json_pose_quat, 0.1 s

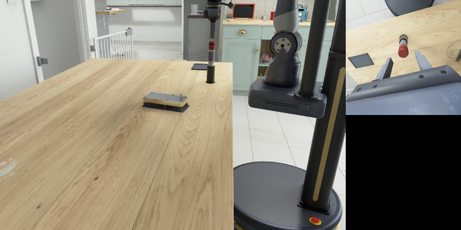R 407 -31 238, 0 -1 -100, -37 93 -1, 60. Base. Camera -123 1369 429, 44 -82 -38, -88 -47 0
{"arm": {"position": [0.407, -0.031, 0.238], "rotation": [0.001, -0.186, 0.982, -0.003], "gripper": 0.060}, "base": [0.000, 0.000, 0.000]}

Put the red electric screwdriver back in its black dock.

{"arm": {"position": [0.408, -0.032, 0.242], "rotation": [0.000, -0.187, 0.982, -0.002]}}
